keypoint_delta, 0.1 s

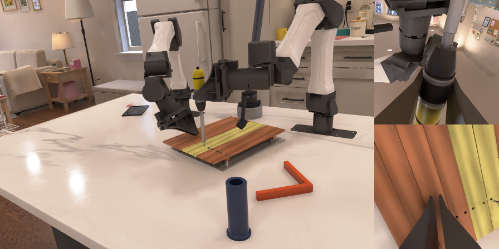R -8 355 959, 38 90 -21, 49 -39 -78, 8. L 12 216 870, -94 0 35, -35 -1 -94, 32. Camera 411, -3 32 95, 100 10 0

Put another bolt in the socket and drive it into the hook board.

R500500500498502504502499497 L500501501502501505499501495
